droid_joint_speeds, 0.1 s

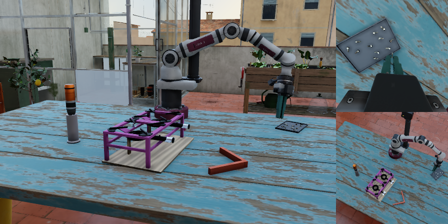R joints -93 60 64 -38 74 48, 41 505 51, 27 -8 -96, 51 -84 21, 6. Camera 1343 339 364, -94 -25 -24, -26 97 1

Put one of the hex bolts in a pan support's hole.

[0.15, -0.28, 0.61, -0.38, 0.12, -0.73, 1.00]
